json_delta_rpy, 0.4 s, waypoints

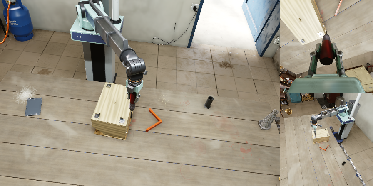R 766 401 372, -1 0 -100, 41 91 0, 31. Base. Camera 1569 442 1339, -66 -1 -75, -10 99 8

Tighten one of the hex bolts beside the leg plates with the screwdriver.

{"arm": {"position": {"x": 29.3, "y": -49.2, "z": -12.0}, "rotation": {"roll": 0.0, "pitch": -0.7, "yaw": -0.4}, "grip": 0.22}, "base": {"forward": 0.1, "left": -0.7, "turn_left": 0.0}}
